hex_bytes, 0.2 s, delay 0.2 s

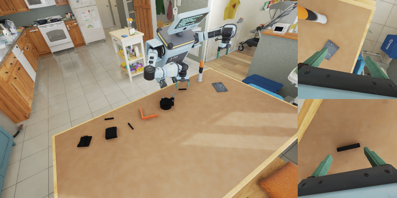R 234 812 1150, 0 100 0, 100 0 -9, 93. L 630 609 1312, 0 100 0, 87 0 50, 110. Base. Camera 1617, -7 63 77, 99 11 0

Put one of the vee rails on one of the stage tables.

7FB8008B7800800800274800800800800800800000800800800
